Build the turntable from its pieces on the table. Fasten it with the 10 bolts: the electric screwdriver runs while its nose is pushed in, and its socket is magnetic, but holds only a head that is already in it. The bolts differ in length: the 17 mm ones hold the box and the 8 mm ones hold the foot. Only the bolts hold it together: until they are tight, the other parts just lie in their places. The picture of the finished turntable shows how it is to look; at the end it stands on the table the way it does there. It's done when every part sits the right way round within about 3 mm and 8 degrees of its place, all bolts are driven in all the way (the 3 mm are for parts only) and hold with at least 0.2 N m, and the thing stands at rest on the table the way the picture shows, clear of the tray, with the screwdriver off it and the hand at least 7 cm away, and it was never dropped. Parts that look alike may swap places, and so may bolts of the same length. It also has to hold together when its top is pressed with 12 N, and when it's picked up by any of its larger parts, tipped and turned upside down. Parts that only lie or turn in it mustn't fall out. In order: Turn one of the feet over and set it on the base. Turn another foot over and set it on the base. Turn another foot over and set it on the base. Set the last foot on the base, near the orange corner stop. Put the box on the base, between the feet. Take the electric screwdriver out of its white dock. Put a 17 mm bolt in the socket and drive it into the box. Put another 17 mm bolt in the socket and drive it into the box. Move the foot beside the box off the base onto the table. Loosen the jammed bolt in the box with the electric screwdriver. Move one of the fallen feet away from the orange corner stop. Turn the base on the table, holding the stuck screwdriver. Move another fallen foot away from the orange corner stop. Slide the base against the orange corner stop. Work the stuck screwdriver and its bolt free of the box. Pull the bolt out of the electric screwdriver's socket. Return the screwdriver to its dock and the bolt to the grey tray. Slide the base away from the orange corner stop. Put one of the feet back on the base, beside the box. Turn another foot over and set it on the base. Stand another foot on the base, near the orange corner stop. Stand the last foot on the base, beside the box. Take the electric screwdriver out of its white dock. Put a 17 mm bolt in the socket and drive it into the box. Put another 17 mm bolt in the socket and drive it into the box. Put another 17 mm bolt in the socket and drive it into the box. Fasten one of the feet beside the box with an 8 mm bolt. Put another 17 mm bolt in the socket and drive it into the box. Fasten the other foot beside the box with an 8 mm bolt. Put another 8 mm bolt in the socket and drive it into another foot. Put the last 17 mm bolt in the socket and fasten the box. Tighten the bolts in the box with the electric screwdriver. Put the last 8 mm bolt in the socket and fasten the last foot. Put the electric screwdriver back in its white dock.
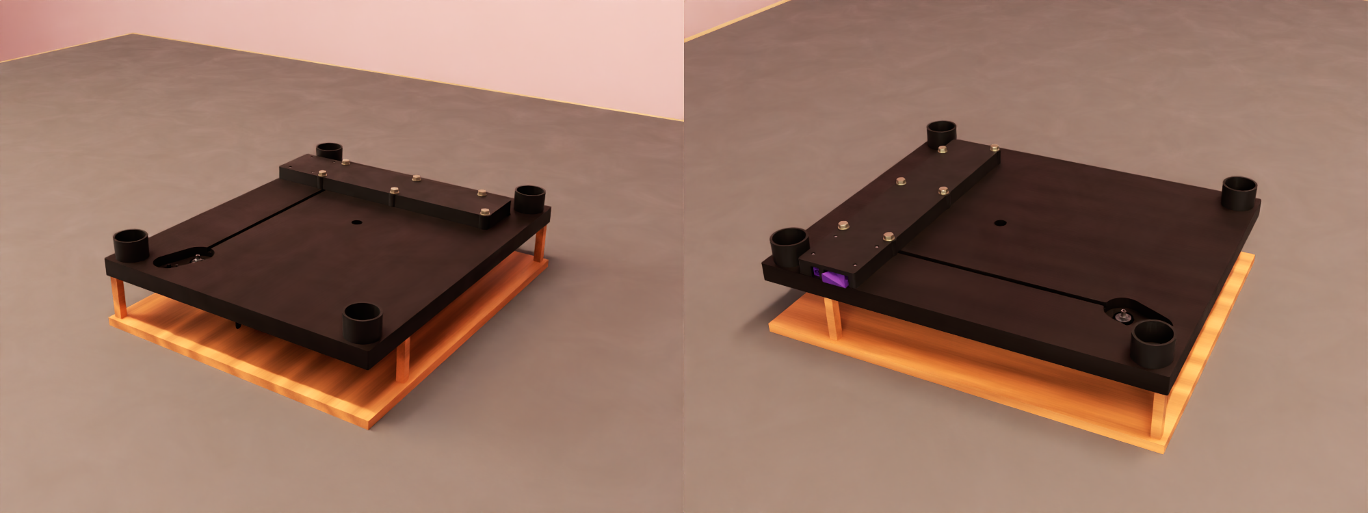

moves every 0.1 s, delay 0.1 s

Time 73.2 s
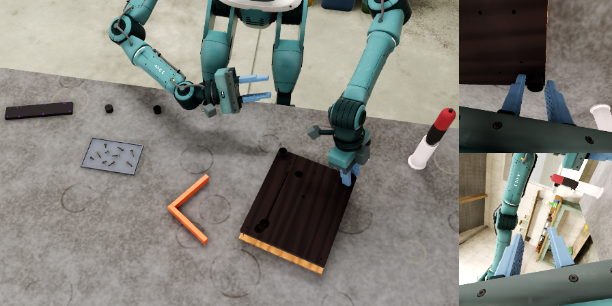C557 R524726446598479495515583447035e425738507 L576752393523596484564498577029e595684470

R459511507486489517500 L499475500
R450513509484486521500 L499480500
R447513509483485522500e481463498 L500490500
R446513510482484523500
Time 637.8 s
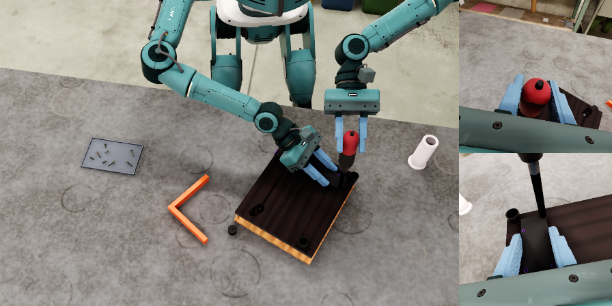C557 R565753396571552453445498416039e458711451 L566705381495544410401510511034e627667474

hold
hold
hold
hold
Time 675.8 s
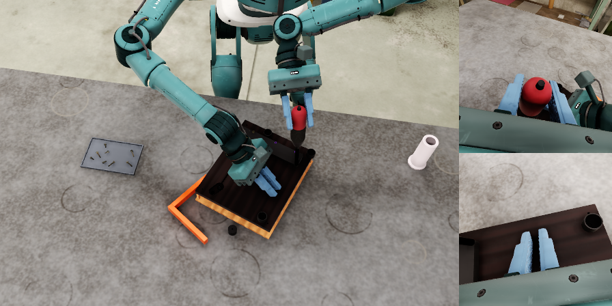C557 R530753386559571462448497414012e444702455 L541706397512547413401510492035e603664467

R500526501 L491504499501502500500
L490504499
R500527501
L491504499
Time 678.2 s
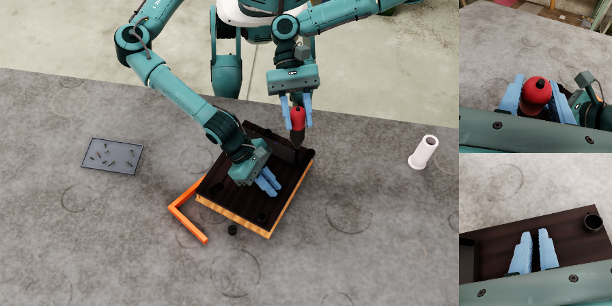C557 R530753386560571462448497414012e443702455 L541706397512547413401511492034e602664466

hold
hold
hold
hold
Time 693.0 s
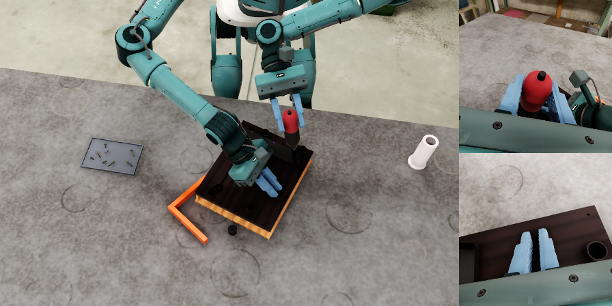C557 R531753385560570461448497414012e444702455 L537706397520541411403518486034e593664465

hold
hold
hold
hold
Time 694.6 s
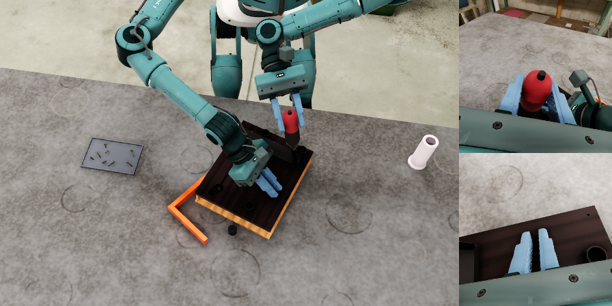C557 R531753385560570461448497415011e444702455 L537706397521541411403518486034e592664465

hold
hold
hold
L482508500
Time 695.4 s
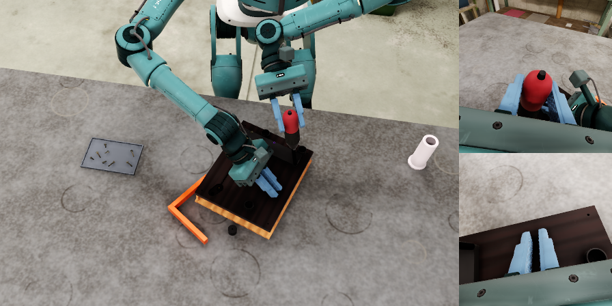C557 R531753385560570461448497415012e444702455 L537706397520540411403518486034e592664465

hold
hold
hold
hold
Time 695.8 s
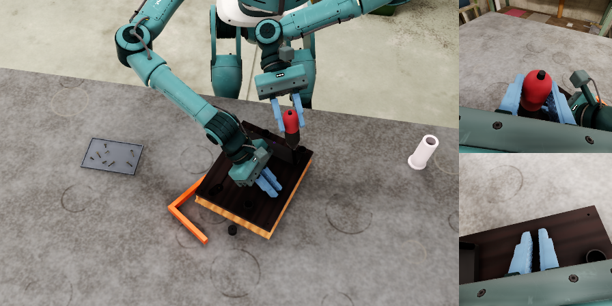C557 R531753385560570461448497415011e444702455 L537706397521541411403518486034e592664465

hold
hold
hold
L482508500
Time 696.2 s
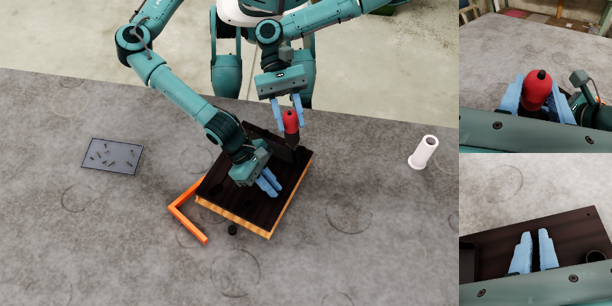C557 R531753385560570461448497415011e444702455 L537706397521541411403518486034e592664465

L482507500
hold
hold
hold
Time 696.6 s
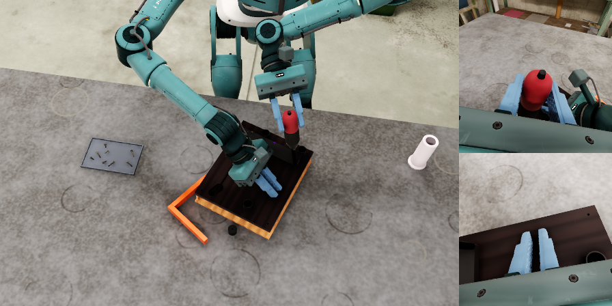C557 R530753385560570461448497415011e444702455 L537706397520541411403518486034e592664465

hold
hold
hold
hold
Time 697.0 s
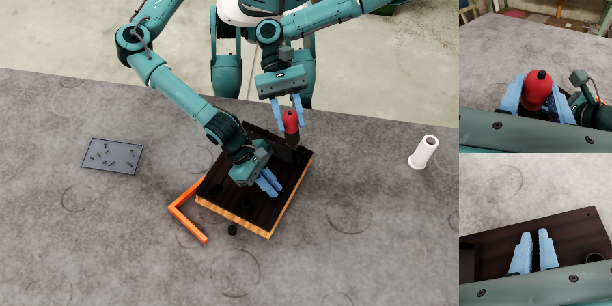C557 R531753385560570461448497415011e444702455 L537706397521541411403518486034e592664465

hold
L482508500
L482507500
hold
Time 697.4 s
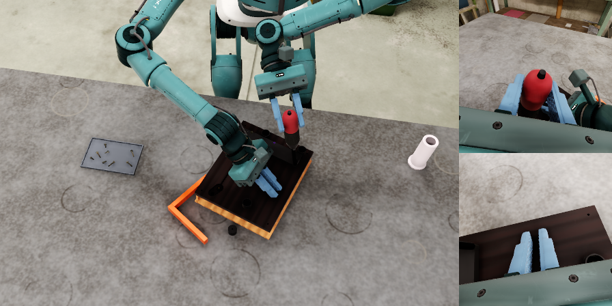C557 R530753385560570461448497415011e444702455 L537706397520541411403518486034e592664465

hold
L482508500
hold
hold
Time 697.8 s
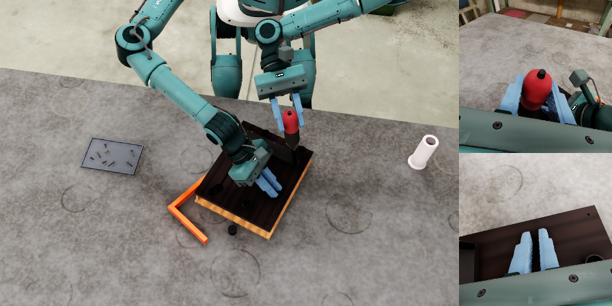C557 R530753385560570461448497415011e444702455 L537706397521541411403518486034e592664465

hold
hold
hold
L483507500
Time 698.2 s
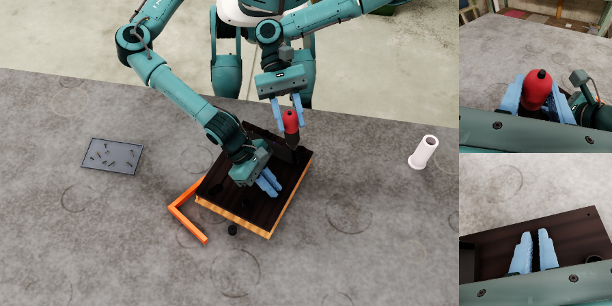C557 R530753385560570461448497415011e444702455 L537707397520541411403518486034e592664465

L484506500502504502500
L486506500
L487506500502504502500
L488505499
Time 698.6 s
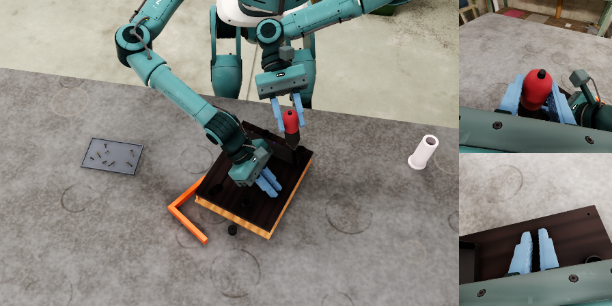C557 R530753385560570461448497415011e444702455 L537706397520540411402517486034e593664465

L488505499502503502500
L488505499502503502500
L488505499
L489505498502503502500
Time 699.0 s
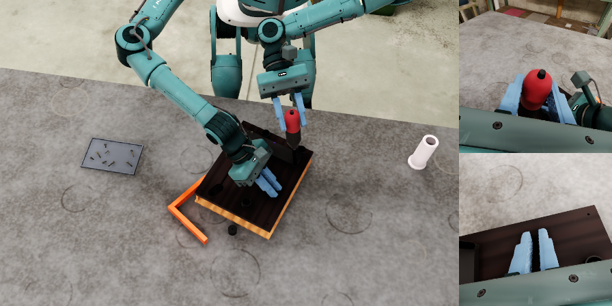C557 R530753385560570461448497415011e444702455 L538706398520541411402516486034e594664465

L489504498
hold
hold
hold
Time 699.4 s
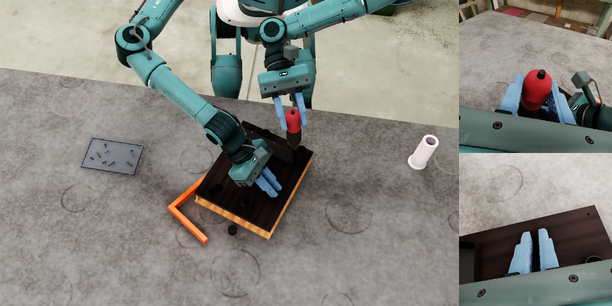C557 R530753385560570461448497415011e444702455 L538706398519541411402515486034e595664465

L488505499
hold
hold
hold
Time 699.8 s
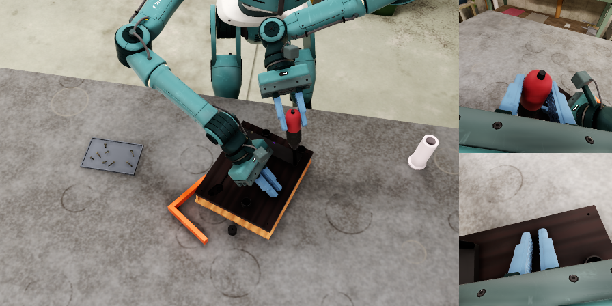C557 R530753385560570461448497415011e444702455 L538706398519541411402515486034e595664465

hold
hold
hold
hold
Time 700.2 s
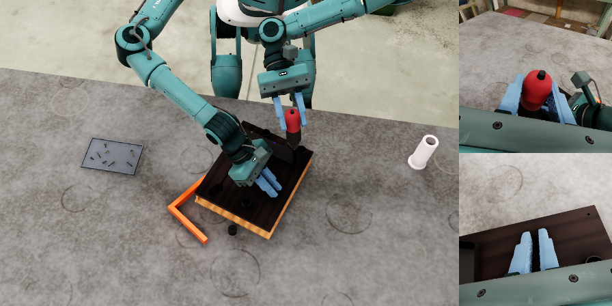C557 R530753385560570461448497415011e444702455 L538706398519541411402515486034e595664465

hold
hold
hold
L490505499
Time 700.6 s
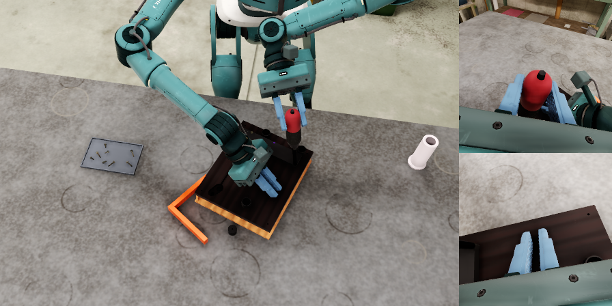C557 R530753385560570461448497415011e444702455 L538706398519541411402515486034e595663465

L491504499
L492504498502503502500
L493503498
L494503498
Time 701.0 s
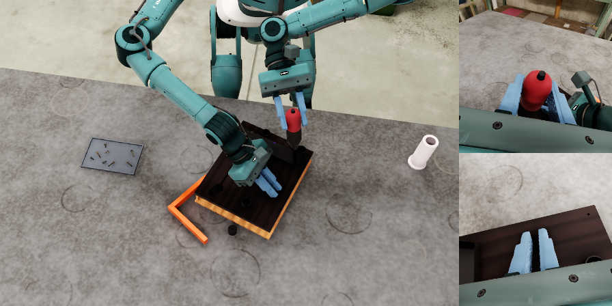C557 R530753385560570461448497414011e444702455 L539706398518541411402514487034e596663466

L495503498501502501500
L496502498
L497502497502501501500
hold
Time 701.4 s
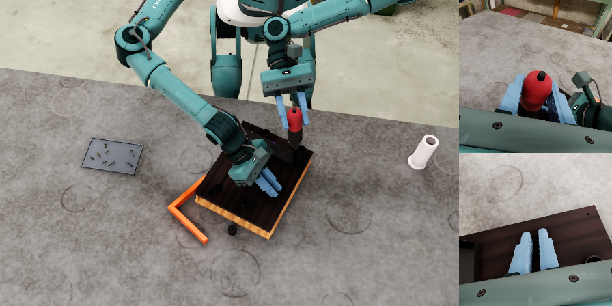C557 R530753385560570461448497414011e444702455 L539706398516541410402513488034e598663466

L495503498
hold
hold
hold
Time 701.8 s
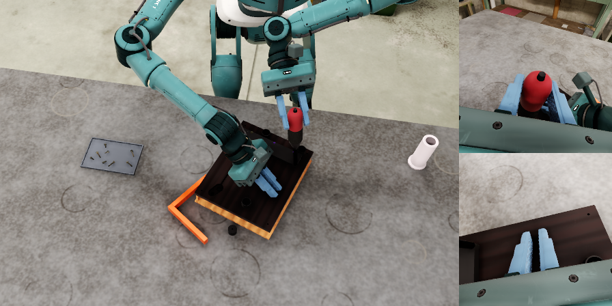C557 R530753385560570461448497414011e444702455 L540706398517541410402512487034e598663466

hold
hold
hold
hold
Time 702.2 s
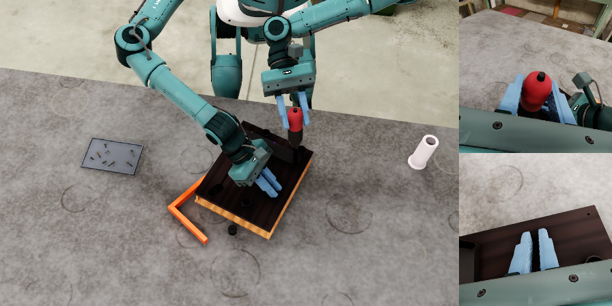C557 R530753385560570461448497414011e444702455 L540706398517541410402513487034e598663466

hold
L496503497
hold
R499527502 L497503498
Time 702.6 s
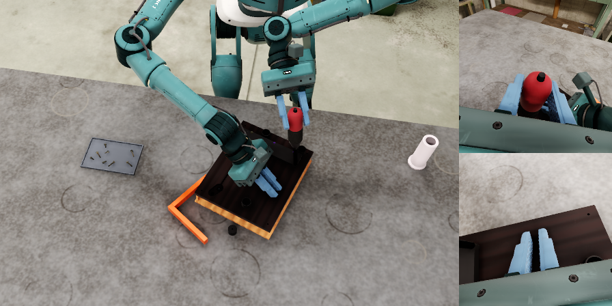C557 R530753385560570461448497414011e444702455 L540706398517541410402512487034e598663466

R499526502 L498503498
R499525502 L498503498501501501500
R499524502 L499502498
R499523502
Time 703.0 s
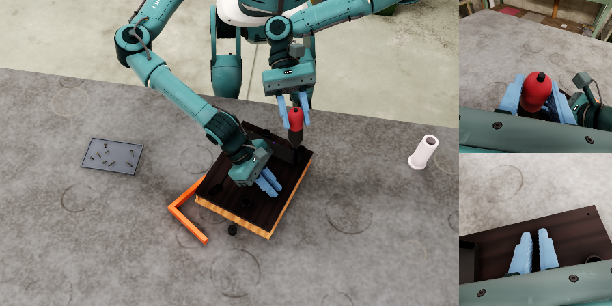C557 R530753385560570461448497414011e444702454 L540706398516541410401512488034e599663466

R499522502 L499502497
hold
L499502498
hold
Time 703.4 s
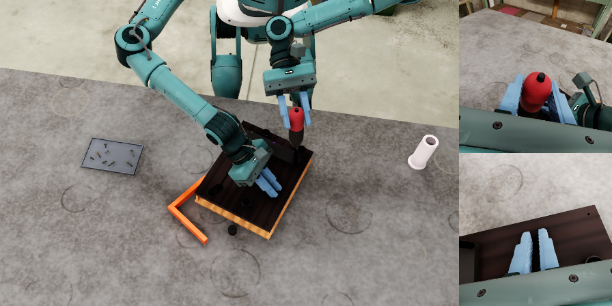C557 R530753385560571462448497414011e444702454 L540706398516541410401511488034e599663466

hold
hold
hold
hold
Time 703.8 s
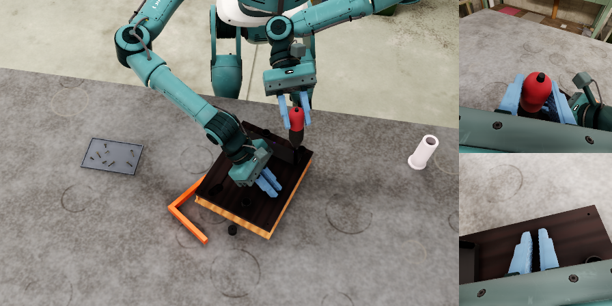C557 R530753385560571462448497414011e444702454 L540706398516541410401511488034e599663466

hold
hold
hold
hold
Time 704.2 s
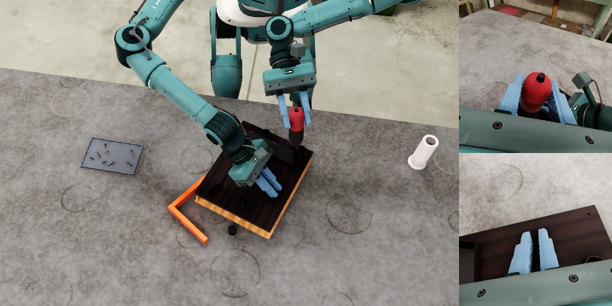C557 R530753385560571462448497414011e444702454 L540706398516541410401511488034e599663466

hold
R499521502 L500502498
L500502498501500501500
L500502499
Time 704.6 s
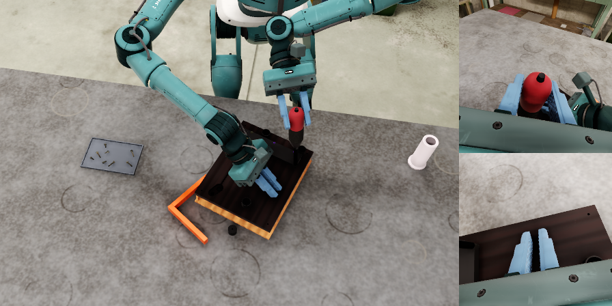C557 R530753385560571462448497414011e444702454 L540706398516541410401511488034e599663466

R498520503 L500502499
hold
R499519503 L501501499
R499519502
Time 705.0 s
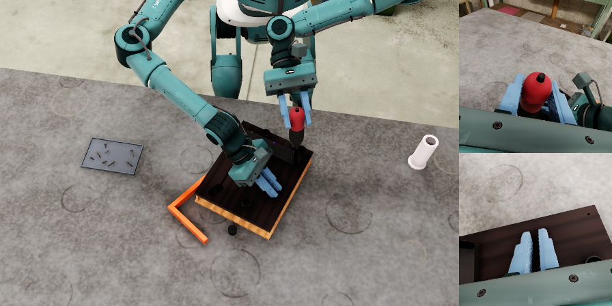C557 R530753385560571462448497414011e444702454 L540706398515541410401510488034e600663466

L502501498
hold
L501501498501500500500
hold
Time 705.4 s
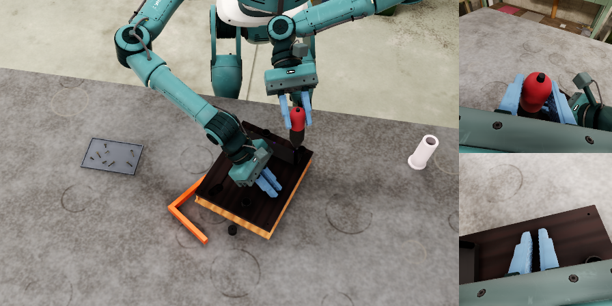C557 R530753385559571462448497414011e444702454 L541706398515542410401510488034e601663466

L500501499
hold
hold
hold
